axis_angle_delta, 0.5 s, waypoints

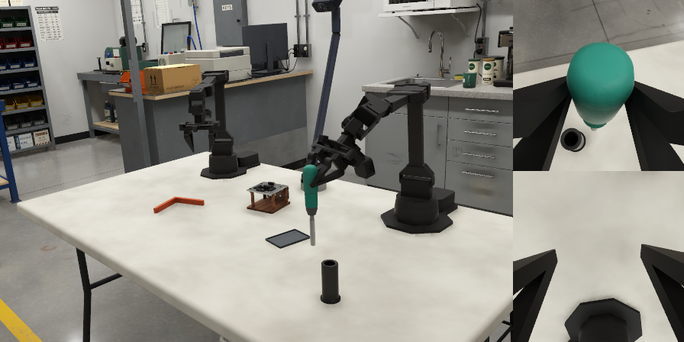R 307 -288 186, 0 1 -100, 60 -80 0, 62. L 607 509 283, 74 -23 -63, -30 -95 0, 34. Camera 1430 1217 632, -65 -70 -28, -72 69 -6

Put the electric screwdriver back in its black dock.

right position: 0.0 0.0 0.0; rotation: 0.80 0.35 0.49 0.1
left position: -0.4 4.2 -2.7; rotation: 0.05 0.00 1.00 4.1; gripper: 2.4
